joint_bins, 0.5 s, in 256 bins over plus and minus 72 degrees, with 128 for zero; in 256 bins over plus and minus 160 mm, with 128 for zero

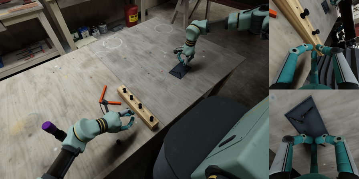R joints 93 56 -118 81 -105 77 -128, 517 -429 50, 0 1 -100, 63 -77 -1, 5, tips 0 -11 132, 9 5 131, -9 5 132. L joints 52 58 -75 113 -78 47 -75, 406 105 94, 1 -85 -53, 0 -53 85, 11, tips 0 14 147, 12 -6 147, -12 -6 146. Torso joints 338. Base. Camera 151 245 661, 51 -35 -78, -61 -79 -5

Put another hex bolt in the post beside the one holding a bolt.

123 133 144 143 150 124 146 0 128 127 128 129 128 129 127 128 128 128 128 128 128 128 128 128 21 128 128 128 128 128 128 128 128 128 128 128 128 128
